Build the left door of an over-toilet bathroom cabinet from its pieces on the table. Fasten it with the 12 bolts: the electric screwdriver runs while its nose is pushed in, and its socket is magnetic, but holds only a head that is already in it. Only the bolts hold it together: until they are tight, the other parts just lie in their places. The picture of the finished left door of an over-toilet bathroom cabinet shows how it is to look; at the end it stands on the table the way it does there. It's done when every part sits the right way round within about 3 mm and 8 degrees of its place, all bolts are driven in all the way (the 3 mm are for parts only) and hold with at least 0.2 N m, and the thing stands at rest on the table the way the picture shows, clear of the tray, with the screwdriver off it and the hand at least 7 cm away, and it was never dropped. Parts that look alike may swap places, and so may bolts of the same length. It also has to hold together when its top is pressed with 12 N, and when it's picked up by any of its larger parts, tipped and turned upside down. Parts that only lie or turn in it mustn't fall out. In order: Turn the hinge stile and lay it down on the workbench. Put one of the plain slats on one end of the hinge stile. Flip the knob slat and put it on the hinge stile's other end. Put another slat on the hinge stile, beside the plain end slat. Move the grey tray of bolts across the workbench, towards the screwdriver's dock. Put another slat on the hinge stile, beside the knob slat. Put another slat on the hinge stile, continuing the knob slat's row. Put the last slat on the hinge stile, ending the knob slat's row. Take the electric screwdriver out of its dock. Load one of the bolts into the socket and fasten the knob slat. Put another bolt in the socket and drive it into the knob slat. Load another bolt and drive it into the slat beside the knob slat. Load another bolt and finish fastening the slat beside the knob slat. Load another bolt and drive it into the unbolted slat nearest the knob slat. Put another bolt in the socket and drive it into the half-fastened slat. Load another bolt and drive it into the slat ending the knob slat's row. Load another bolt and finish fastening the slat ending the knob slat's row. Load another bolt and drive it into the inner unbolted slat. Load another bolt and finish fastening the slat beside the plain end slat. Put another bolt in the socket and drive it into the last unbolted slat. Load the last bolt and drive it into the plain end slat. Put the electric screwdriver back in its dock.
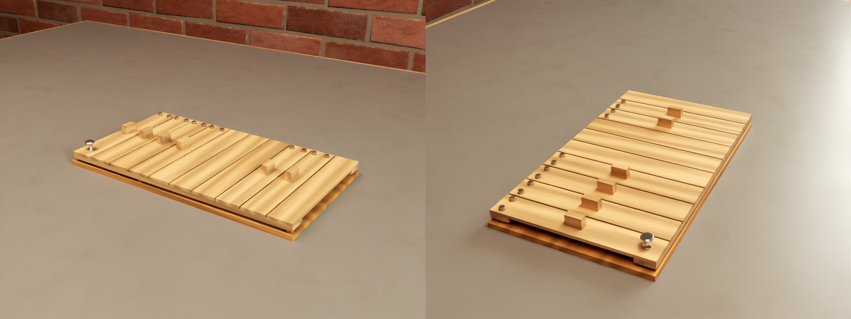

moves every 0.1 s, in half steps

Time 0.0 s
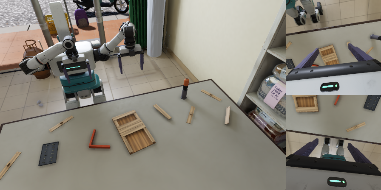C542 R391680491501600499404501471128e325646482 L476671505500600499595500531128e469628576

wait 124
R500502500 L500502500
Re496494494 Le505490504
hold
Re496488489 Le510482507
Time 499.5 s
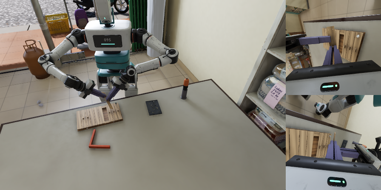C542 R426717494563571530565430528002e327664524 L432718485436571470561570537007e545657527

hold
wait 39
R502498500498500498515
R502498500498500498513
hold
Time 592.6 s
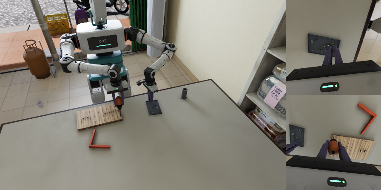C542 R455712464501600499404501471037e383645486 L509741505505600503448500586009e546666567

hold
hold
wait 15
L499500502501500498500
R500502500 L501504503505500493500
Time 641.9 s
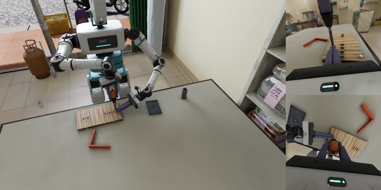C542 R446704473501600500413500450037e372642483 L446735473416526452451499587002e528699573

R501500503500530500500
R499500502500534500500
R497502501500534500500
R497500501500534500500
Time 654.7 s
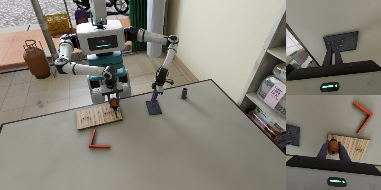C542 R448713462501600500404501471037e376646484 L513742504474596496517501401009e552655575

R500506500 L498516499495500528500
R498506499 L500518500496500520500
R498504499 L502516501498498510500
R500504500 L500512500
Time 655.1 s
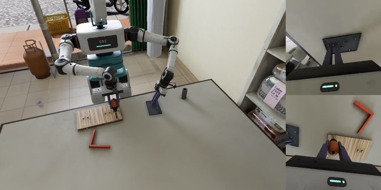C542 R448715462501600499404501471037e376647484 L513746504459591494518501402009e552657577

R500502500 L499508497
L500504500
hold
L499500502500500500503
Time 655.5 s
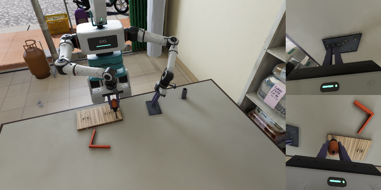C542 R448715462501600500404501471037e376648484 L513747504459591494518501402009e552657577

L500500500500500500503
L500500500500500500503
L500500500500500500495
hold
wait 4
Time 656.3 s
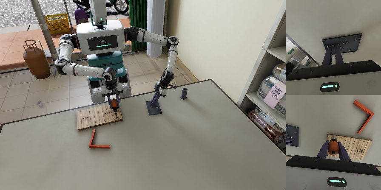C542 R448715462501600500404501471037e376648484 L513747504459591494518501402012e551658577

hold
hold
hold
hold
L500500500500500494500
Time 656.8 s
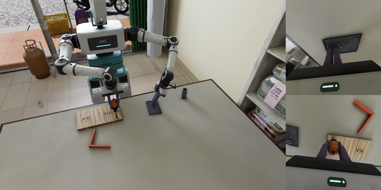C542 R448715462501600500404501471037e376648484 L513747504459591494518501402004e552658577

L502500501501500487500
L504502501504500480500
L506504502505500472500e496488477
L504504501506502470500
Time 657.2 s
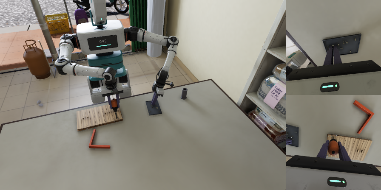C542 R448715462501600500404501471037e376647484 L513747504476597496517500402004e551656574

L506502500505500472500
L504502500504500478500
L504500501503500486500
L502498501500500494500
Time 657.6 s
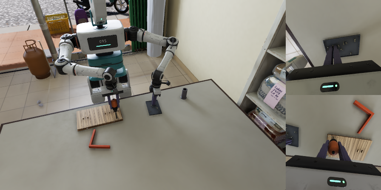C542 R448715462501600500404501471037e376647484 L514748504490599499517501402004e550655569

L500500500
hold
L497504501
hold
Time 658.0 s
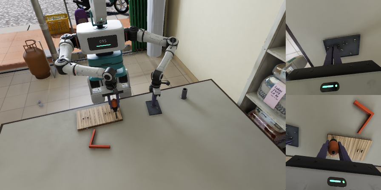C542 R448715462501600500404501471037e376647484 L514748504491600499518500402004e550655569

hold
L500500500500500500495
hold
hold
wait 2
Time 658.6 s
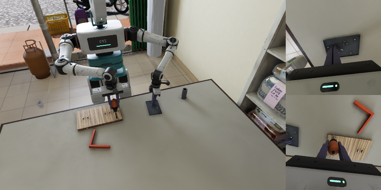C542 R448715462501600500404501471037e376647484 L514748504491600499518500402002e550655569

hold
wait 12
R500500500 L500496500
R500504500 L500490500
R502506501 L500478500
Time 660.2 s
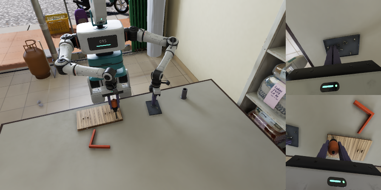C542 R448716462501600500404501471037e376648484 L514747504491600498518500402002e550655569

R502506501 L497468501500502500500
R500508500 L492464499499508502500
R500510500 L488468493496518505500
R500510500 L478476485489536511500
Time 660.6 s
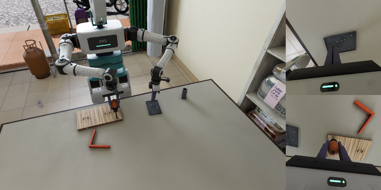C542 R448716462501600500404500471037e376648484 L513740503489599498511499401002e551653571

R500510500 L466482478483552517500
L457488474476566518500
L450494469468574520500e500504504
L444496467463576517500
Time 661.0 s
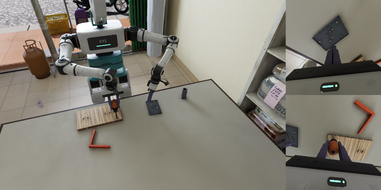C542 R448716462501600500404500471037e376648484 L503737498473596489465480408002e551653572

L442494468459576516500
R500510500 L443494471455576515500
L445492470450574512500
L443490471446570511500
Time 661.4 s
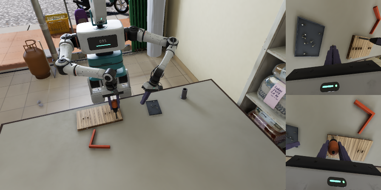C542 R448717462500600500404500471037e376648484 L491735491454586480427450453002e550657572

L442490473442568509500
L441490474439564506500
R500510500 L442490477436562505500
L445488480432558503500
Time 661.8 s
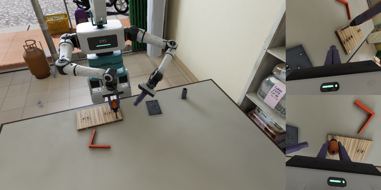C542 R448717462500600500404500471037e376648484 L478733486437572471422439518002e549664572

L447490481430554502500
L445490480427550499500
L445492482425546498500
L447496483428540497500
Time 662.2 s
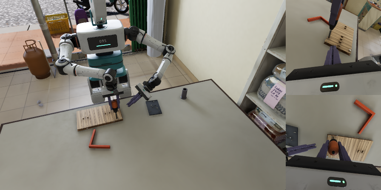C542 R448717462500600500404500471037e376648484 L466731482424554463441465572002e545675573

R500510500 L449500482436534498500
L450504480451524498500e472546484
L448512479468514498500
L447518477484506498500
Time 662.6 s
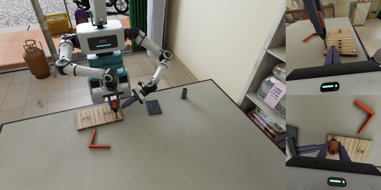C542 R448717462500600500404500471037e376649484 L456731478418541461455495589002e539686570

L448522475
R500510500 L453524477
L462526481
L475524486
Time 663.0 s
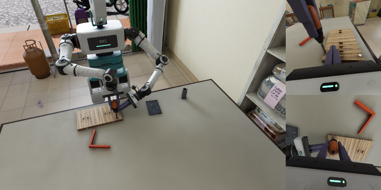C542 R448717462500600500404500471037e376649484 L445736473417540461457499590002e532691564

L486520492
L493514497
R500510500 L496510499
L500504500
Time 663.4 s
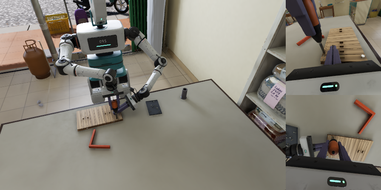C542 R448717462500600500404500471037e376649484 L441740472417540460456499590002e530693563

hold
hold
hold
hold
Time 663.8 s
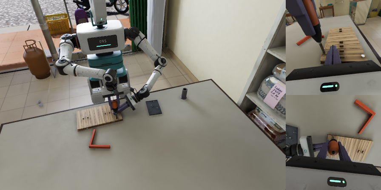C542 R448717462500600500404500471037e376649484 L442740472417540460456499590002e530693563

hold
hold
hold
hold
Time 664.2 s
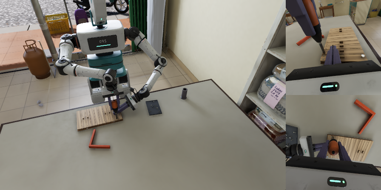C542 R448717462500600500404500471037e376649484 L442740472417540460456499590002e530693563

L500502500
hold
L500504500
L500506500
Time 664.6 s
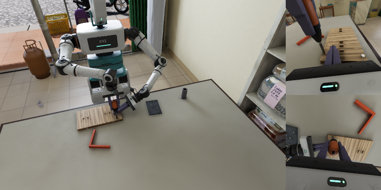C542 R448717462500600500404500471037e376649484 L442740472417540460456499590002e530693563

L500508500
L500508500
hold
L501504498
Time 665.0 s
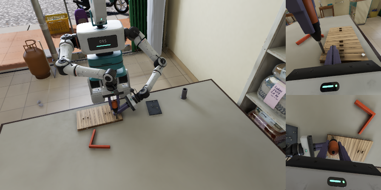C542 R448717462500600499405500470037e376649484 L442741472417540460456499590002e529693563

hold
hold
hold
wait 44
R500504500
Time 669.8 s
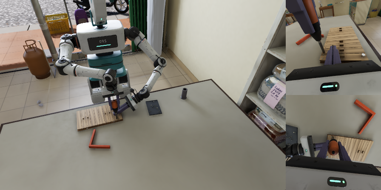C542 R448717462500600499404500471037e376649484 L442741472417539460457499590002e529694563

R500500500
R500494500
R500488500
R500476500
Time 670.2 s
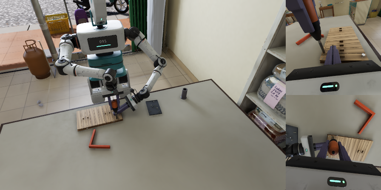C542 R448717462501600500404500471037e376648484 L442741472417539461457499590002e529694563

R500456500
R502446501
R501438509500492500500 L502500501
R496434520500482500500 L502496501500500500500
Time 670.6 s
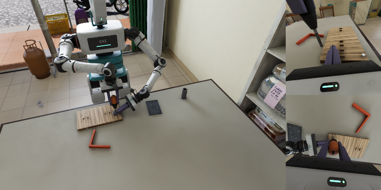C542 R448707462501600500404501470037e376643484 L442741472417539460457499590002e529693563

R493440529500476500500 L506486502496498505500
R494452536500470500500 L511478504493494512500
R493468534500472500500 L519478507491492516500
R493482527502482501500 L520478508491492518500
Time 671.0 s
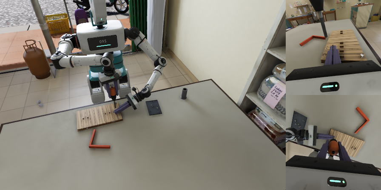C542 R447695470501600499413501450037e373638484 L444738473416532456453499588002e530696568

R495490517 L515484506492494514500
R499494508500498500500 L506490500
hold
hold
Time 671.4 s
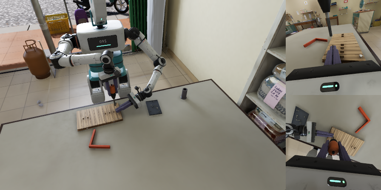C542 R446694472501600500415501447037e372637483 L446735473416525453451499587002e529698572

hold
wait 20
R499500502
R497508501
R497518501
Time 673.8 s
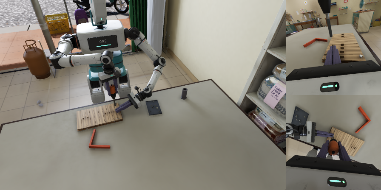C542 R446695473501600500415501447037e372638483 L446735473416525453451499587002e529698572

R497530501
R498538499
R500530500
R502518501
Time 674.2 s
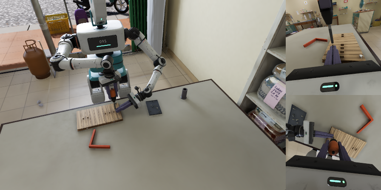C542 R446702472501600500415501447037e371642483 L446735473416525453451499587002e529698572

R502510501 L500498500
R502506501
hold
R499500502
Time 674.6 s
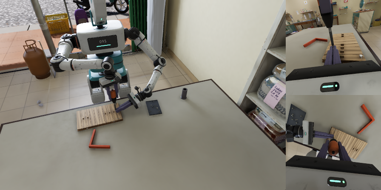C542 R446704472501600500415501447037e372642483 L446735473416525453451499587002e529698572

hold
hold
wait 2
R498500499
R496500499
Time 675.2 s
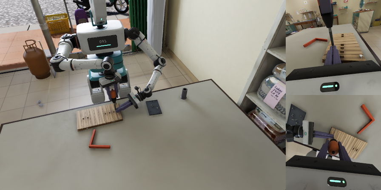C542 R446704473501600499415501447037e371642483 L446735473416525453451499587002e529698572

R497500497
R501502498
R503502499499510502500 L500498500499500502500
R502500501499524502500
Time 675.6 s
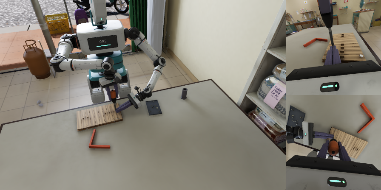C542 R446704472501600500412501452037e372643483 L446735473416525453451499587002e529698572

R501500503500534500500 L499496502
R500500504500536500500
R499498502500534500500
R497498501500534500500
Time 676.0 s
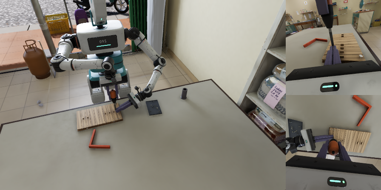C542 R446704473501600499403500477037e372642483 L446735473415525453451499587002e529698572

R496498499500534500500
R497500497500534500500
R499500497500534500500
R501500498500534500500
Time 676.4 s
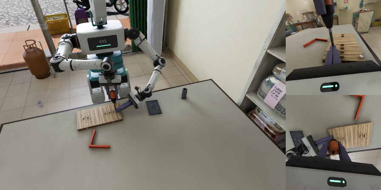C542 R445704472501600500400501503037e371643483 L446735473416525453451499587001e529698572

R503498499499534502500
R504498501499534502500
R502498501498534499500
R499500502499534497500
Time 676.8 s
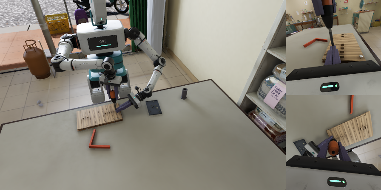C542 R446704472500600499404500529037e372642483 L446735473416525453451499587001e529698572

R498498499501534498500
R500498500500534500500e500492500
R500498500500534500500
R500498500500532500500
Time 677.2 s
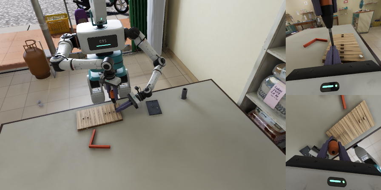C542 R445704472500600500415500553037e371642483 L446735473415525453451499587001e529698572

R500500500500522500500
R500498500500510500500
hold
R500498500
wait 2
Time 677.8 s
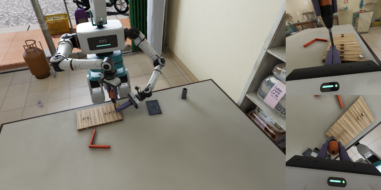C542 R445704472500600500419500559037e371642483 L446735473415525453451499587001e529698572

R500498500498496499500
R500498500498480499500
R500496500500462500500
R500496500500448500500
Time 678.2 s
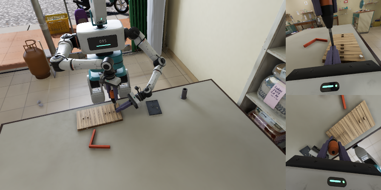C542 R445704472500600499414501550037e371642483 L446735473416525453451499587001e529698572

R502496501500440500500
R502496501500438500500
R502498501500444500500
R500498500500466500500
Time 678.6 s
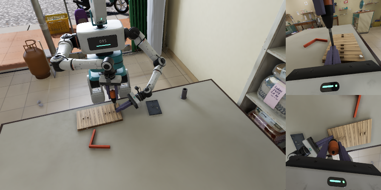C542 R446704472500600499400500503037e372642483 L446735473415524453451499587001e529698572

R500498500500488500500
hold
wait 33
L500502500500500500514
L500502500500500500508
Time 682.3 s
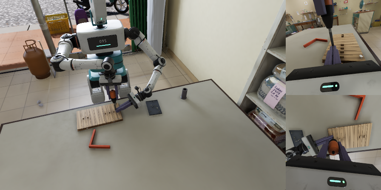C542 R446704472500600500400500498037e372642483 L446735473415525453451499587002e529698572

hold
hold
hold
hold
